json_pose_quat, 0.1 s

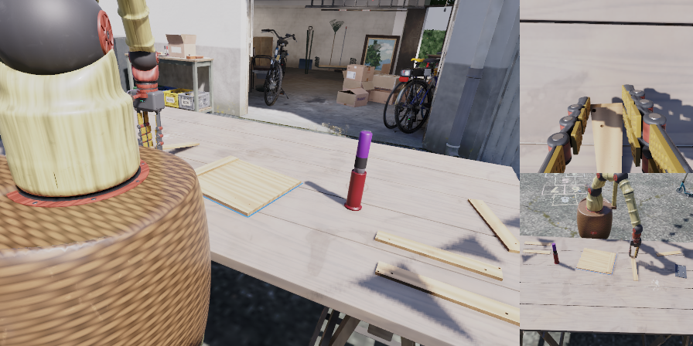R 520 366 72, 0 0 -100, -6 100 0, 38. Base. Camera -222 -411 437, 82 41 -41, 46 -89 4
{"arm": {"position": [0.520, 0.366, 0.072], "rotation": [0.001, -0.032, 0.999, 0.001], "gripper": 0.038}, "base": [0.000, 0.000, 0.000]}

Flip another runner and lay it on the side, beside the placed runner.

{"arm": {"position": [0.520, 0.367, 0.123], "rotation": [0.000, -0.032, 0.999, 0.000], "gripper": 0.036}}
